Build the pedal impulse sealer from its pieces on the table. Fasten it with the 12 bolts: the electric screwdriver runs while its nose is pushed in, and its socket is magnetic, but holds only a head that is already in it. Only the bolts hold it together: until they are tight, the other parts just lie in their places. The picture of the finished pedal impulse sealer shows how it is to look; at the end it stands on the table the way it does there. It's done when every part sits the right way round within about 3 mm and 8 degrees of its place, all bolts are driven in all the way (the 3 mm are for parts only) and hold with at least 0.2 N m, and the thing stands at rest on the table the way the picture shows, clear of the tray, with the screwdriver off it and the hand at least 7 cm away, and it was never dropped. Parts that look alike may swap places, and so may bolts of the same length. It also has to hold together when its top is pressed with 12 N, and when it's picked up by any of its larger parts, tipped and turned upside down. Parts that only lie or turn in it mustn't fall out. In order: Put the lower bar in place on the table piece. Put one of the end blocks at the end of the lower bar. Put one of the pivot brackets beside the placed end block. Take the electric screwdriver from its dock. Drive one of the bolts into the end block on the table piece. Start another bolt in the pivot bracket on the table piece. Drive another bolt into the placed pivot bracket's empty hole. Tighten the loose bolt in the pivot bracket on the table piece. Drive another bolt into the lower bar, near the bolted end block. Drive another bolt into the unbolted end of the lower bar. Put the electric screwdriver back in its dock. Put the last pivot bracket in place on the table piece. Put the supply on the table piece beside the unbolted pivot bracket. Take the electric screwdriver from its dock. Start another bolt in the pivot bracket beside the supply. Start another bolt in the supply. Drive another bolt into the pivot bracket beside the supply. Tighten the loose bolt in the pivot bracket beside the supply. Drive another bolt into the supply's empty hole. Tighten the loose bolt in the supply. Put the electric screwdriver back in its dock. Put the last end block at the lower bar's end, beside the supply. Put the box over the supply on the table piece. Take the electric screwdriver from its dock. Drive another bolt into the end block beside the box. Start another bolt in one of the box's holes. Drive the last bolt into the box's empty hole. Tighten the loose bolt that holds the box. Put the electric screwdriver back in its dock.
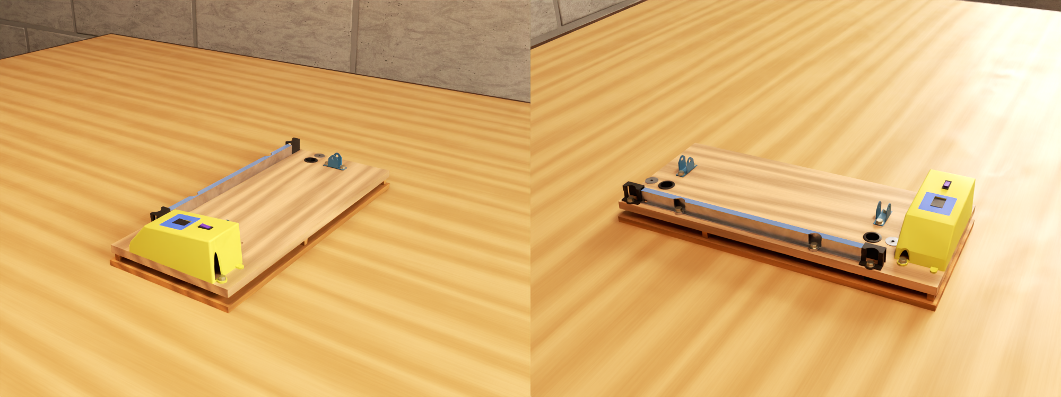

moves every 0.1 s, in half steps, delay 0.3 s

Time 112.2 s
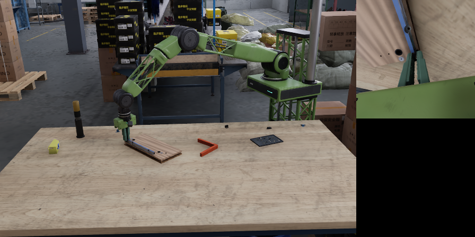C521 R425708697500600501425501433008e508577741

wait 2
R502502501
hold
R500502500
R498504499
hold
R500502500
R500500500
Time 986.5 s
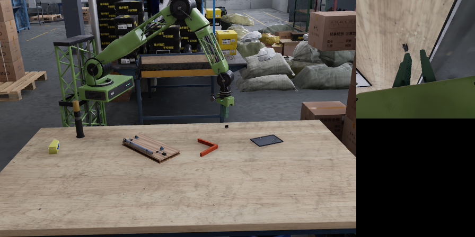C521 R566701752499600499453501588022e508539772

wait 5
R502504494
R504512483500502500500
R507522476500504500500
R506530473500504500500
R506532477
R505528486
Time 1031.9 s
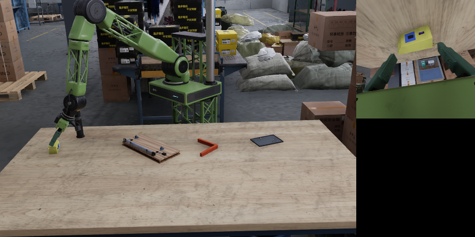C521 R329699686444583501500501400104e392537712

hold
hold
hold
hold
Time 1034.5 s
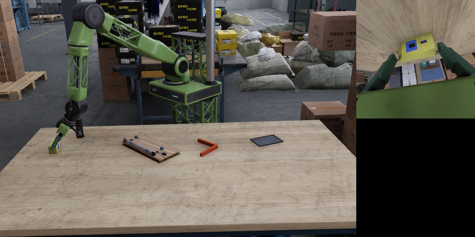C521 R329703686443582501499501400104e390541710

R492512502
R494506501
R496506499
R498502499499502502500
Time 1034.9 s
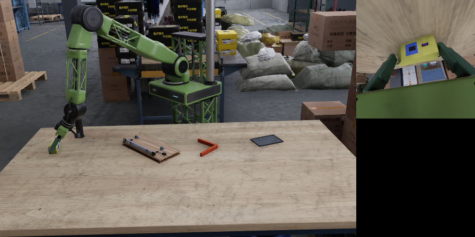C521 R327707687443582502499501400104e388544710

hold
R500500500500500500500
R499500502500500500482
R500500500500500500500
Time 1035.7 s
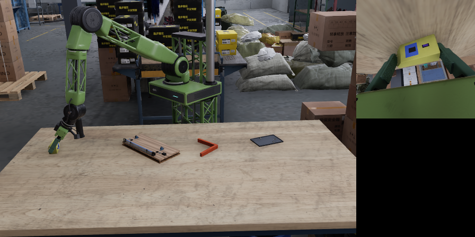C521 R327707687443582502498501400097e387545710

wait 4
R500498500
R500494500501500496500
R500492500500500490500
R502492501499500480500
R502494501501500474500
R502496501500500476500
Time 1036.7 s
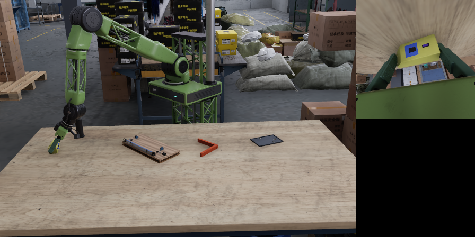C521 R327706687445583502498501400096e387543711

R502500501499500480500
R502500501500500483500
R502498501500500486500
R502498501499500487500
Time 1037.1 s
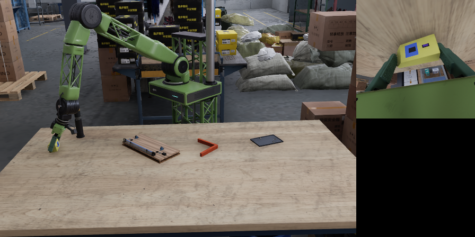C521 R327706687461592503498502400096e385540716

R500498500499500487500
R500500500499500487500
R501500498499500487500
R503500499500500486500
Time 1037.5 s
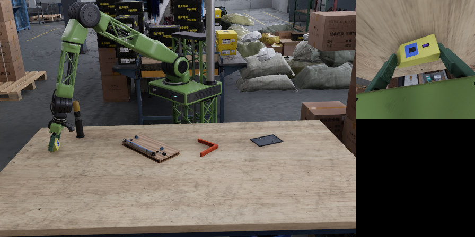C521 R327705687470595502498502400096e383539719

R503500499500500486500
R502500501498500484500
R503498499498500482500
R503498499500500478500
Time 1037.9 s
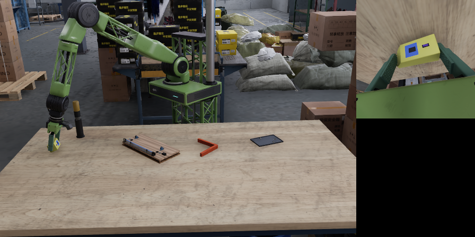C521 R328705687481598502498502400096e381540721

R504500501500500471500
R504502501499500466500
R504502501499500463500
R504500498499500463500
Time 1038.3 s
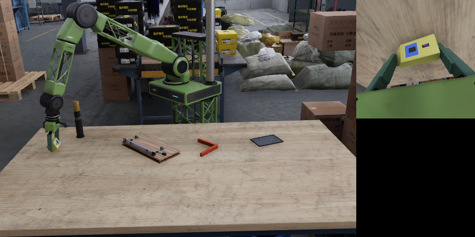C521 R328705687497600502498502400096e377542724

R506500499499500463500
R504504501499500463500
R504504501499500463500
R504504501499500463500
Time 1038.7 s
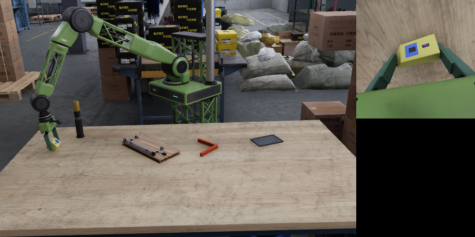C521 R330706687525597502498502400096e369549727

R504504501498500464500
R504506501498500467500
R504506501500500471500
R502504501501500477500
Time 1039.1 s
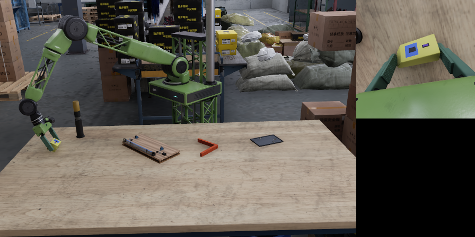C521 R331706687547588501499502400096e361561728

R502504501500500483500
R502502501499500487500
hold
hold
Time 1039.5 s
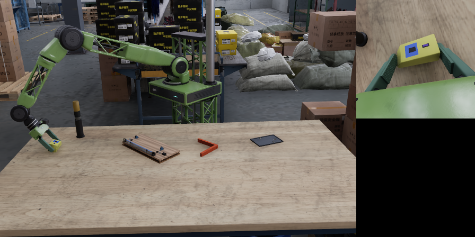C521 R332707687564577501499502400096e356571729

hold
hold
hold
hold
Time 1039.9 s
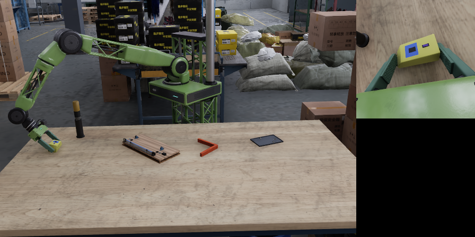C521 R332707688567574501499502400096e355573729

R498504499
R498506499
R501506498
R503504499
R500504500
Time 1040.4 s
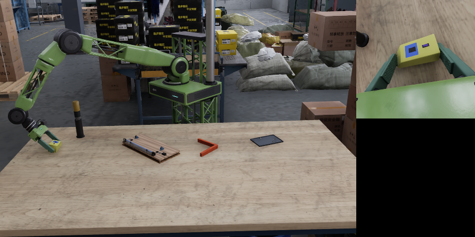C521 R332708687567574501499502400096e355574729

hold
R502502501
R502502501
R500504500
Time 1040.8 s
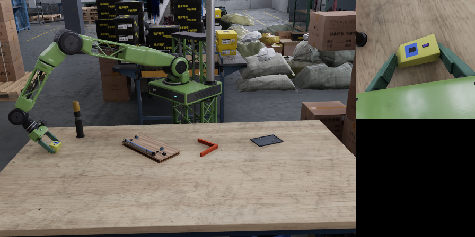C521 R332709687567574501499502400096e355574729

hold
R500504500
hold
R500506500
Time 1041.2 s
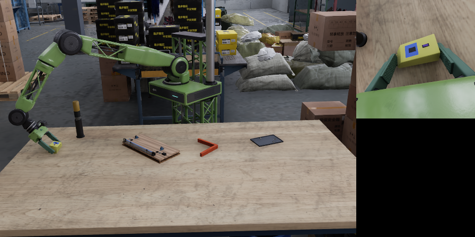C521 R332709687567574501499502400096e355575729

hold
R499506502
R501506503
R502506501
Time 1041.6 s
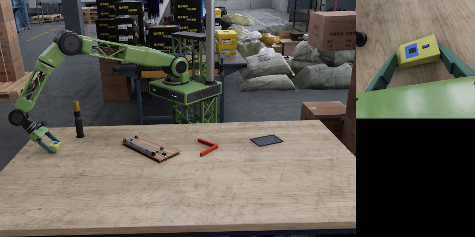C521 R332710687567574501499502400096e355575729

R500500500
hold
hold
hold
hold
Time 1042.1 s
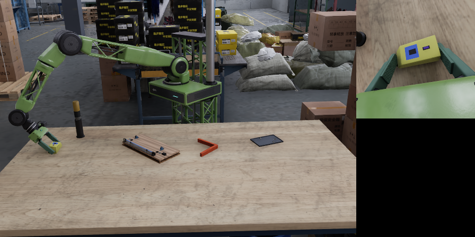C521 R332710688567574501499502400096e355575729

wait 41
R500500500500500500514
R500500500500500500505
hold
hold
R499498502502500501503
R494490501
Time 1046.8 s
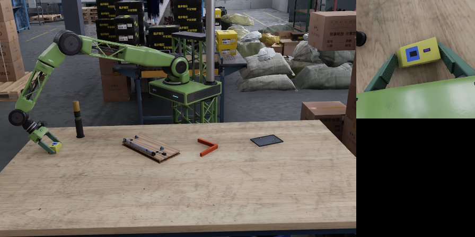C521 R332710688567574501499502400101e355575729

R486480500500500500500
R478472500
R474468502
R473464501
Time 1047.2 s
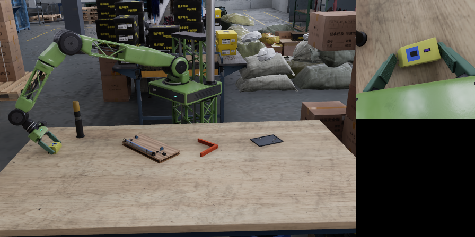C521 R331708688567575501499502400104e355574729

R472462498
R474462499
R478460500
R490460500
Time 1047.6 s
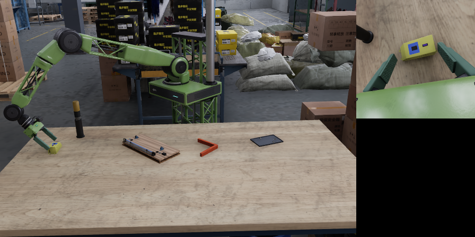C521 R325701688567575501499502400104e354572731

R497450501
R499430502
R499418502502504501460
R502420501507514505460
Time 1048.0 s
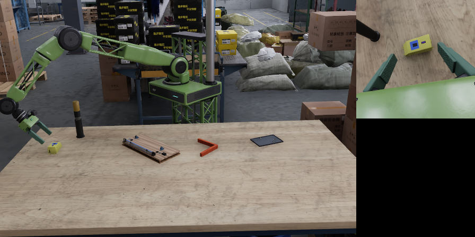C521 R322692688567575501499502400104e355567733

R501432498509524508460
R501446498510530510500
R499460497512532511500
R499466497514532512500
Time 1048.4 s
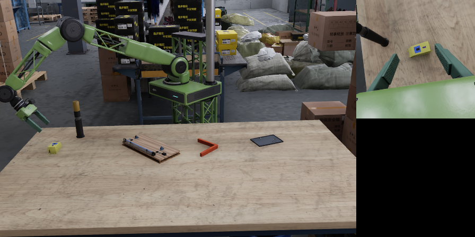C521 R321675688564576499492505400076e360553737

R503464499513530513500
R504464498511530512500
R507466497511532512500
R514472497514532512500
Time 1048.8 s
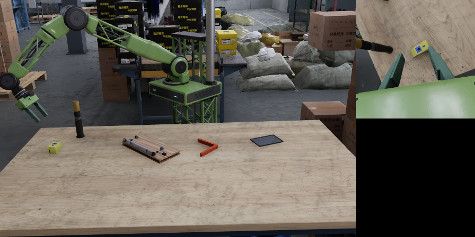C521 R321666687556582491467513406058e366540741

R522480496514532512500
R528492495511532512500
R527506496511532512500
R522520496514532512500
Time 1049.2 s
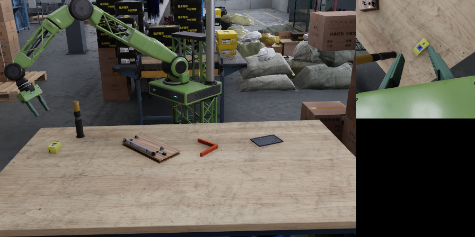C521 R325659687544589487442517421058e374529743

R512530496514532512500
R506536499513532513500
R502536501511532512500
R500538500511530512500
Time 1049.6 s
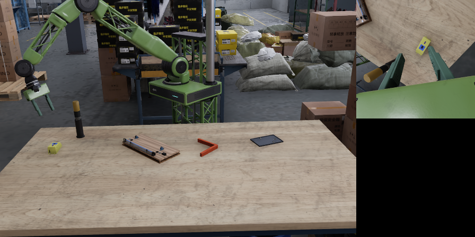C521 R329661686533593486425517437058e381523741

R500538500513530513500
R500538500514532512500
R500538500514532512500
R499538502513532513500
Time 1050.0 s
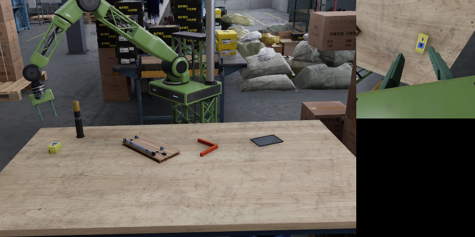C521 R330670686521597488410514458058e383523738

R500538500513532513500
R501542503513532513500
R499556502510528510500
R497570501507518507500
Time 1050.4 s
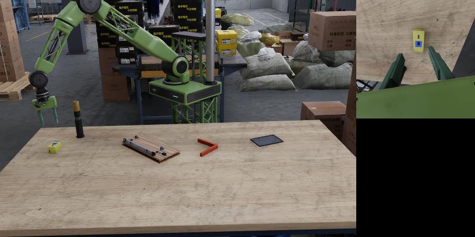C521 R330678686509599494402508483058e384526733

R497578501504510505500
R500570500
R500556500
R500544500
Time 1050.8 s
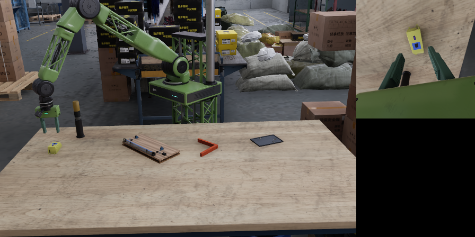C521 R329692687502600500400502501058e381534727

R502528501
hold
hold
hold
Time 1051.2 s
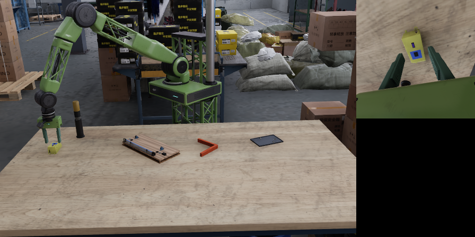C521 R330703687501600500400501502058e377541724

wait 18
R500506500
R500514500
R500520500
R502522501
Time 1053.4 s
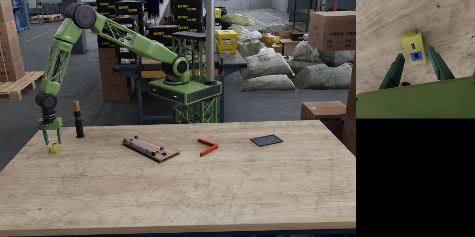C521 R330704687501600500400501502058e377542724

R501522503
R499520502
R499516502
R500512500
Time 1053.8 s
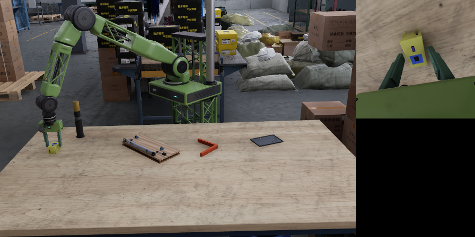C521 R330708687501600500400501502058e375545723

R498506499
R498502499
hold
R500500500501500498475
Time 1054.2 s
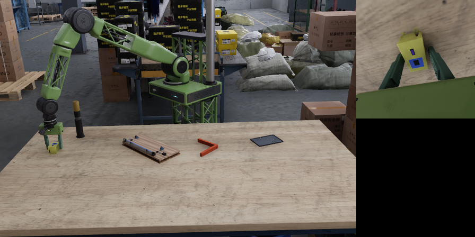C521 R330712687501600500400501502058e374547722

hold
hold
hold
hold
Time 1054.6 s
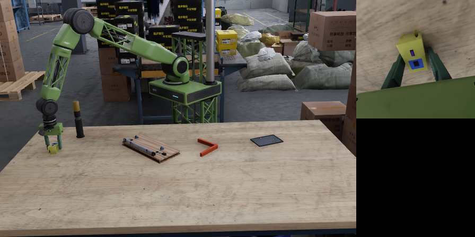C521 R330712687502600500400502502042e374547722

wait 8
R500492500
R498474499
R498466499500494500500
R496476499500482500500
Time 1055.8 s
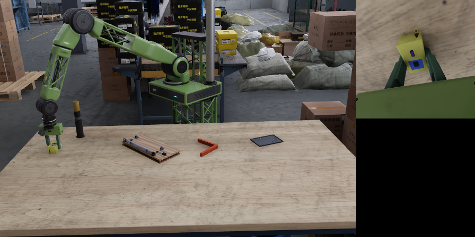C521 R330711687502600500400502502042e374547722

R494488498500470500500
R497490498500466500500
R497490498500464500500
R497492498500464500500
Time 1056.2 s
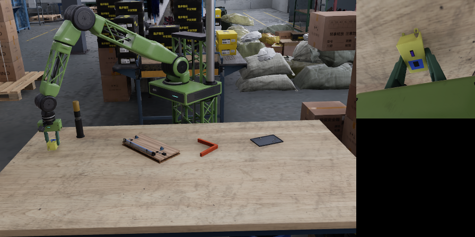C521 R329706687502600500401502489042e376543723

R497494498500464500500
R498494499500464500500
R497494498500464500500
R497492498500464500500
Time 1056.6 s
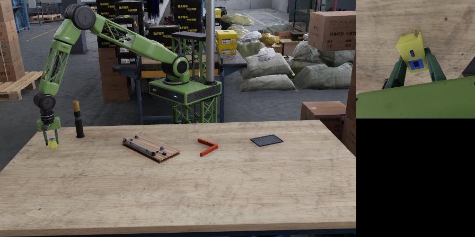C521 R328704686502600501408502462042e376542724

R497492498500464500500
R497492498500464500500
R495494497500464500500
R495494497500466500500
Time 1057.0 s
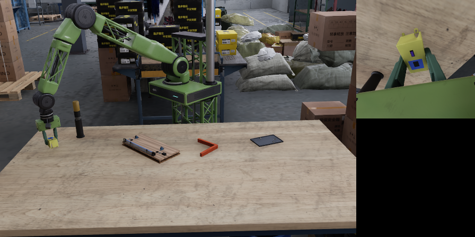C521 R327702686502600501424502435042e377542724

R497494498500466500500
R496492499500464500500
R494492498500464500500
R495494497500464500500
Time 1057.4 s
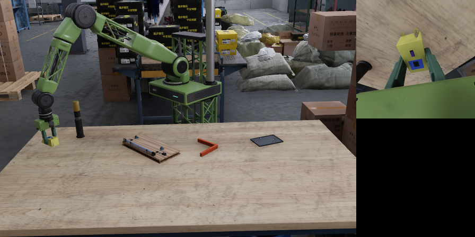C521 R326700685501600502445502417042e377541724

R495494497500464500500
R495492497500464500500
R495494497500464500500
R497494498500464500500
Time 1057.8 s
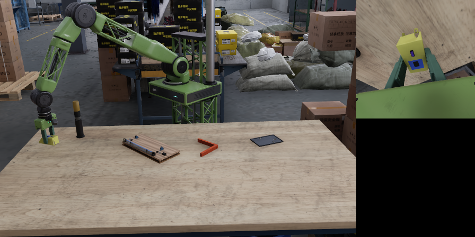C521 R324699684501600502470502405042e377541725

R497494498500464500500
R494494498498464499500
R492494497500464500500
R495494497500464500500
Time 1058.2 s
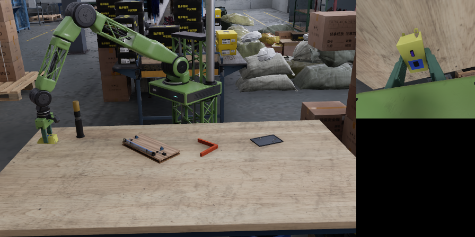C521 R323697683501600502498502400042e377540725

R496494495500464500500
R493496495500466500500
R495494497500466500500
R497494498500466500500
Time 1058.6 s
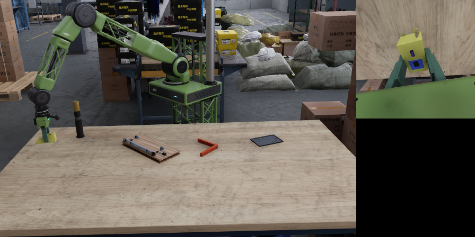C521 R322696682501600502522502402042e377540725

R494492498500468500500
R494494498500474500500
R495494497500480500500
R495496497500486500500
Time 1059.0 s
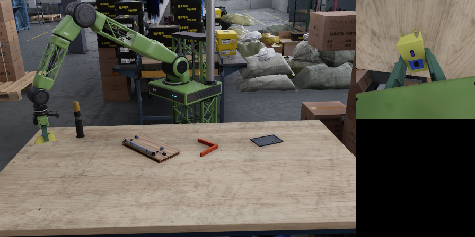C521 R321695682500600502546502411042e377540725

R497498498500490500500
hold
hold
hold
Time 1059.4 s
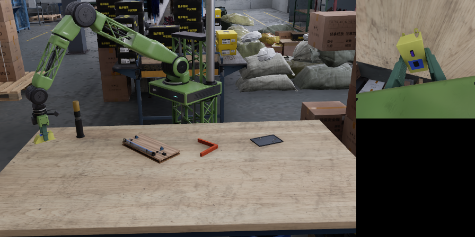C521 R320694681500600502557502418042e377540725

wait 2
B498502500
B493506501
B487511503
B482517504
B476522504
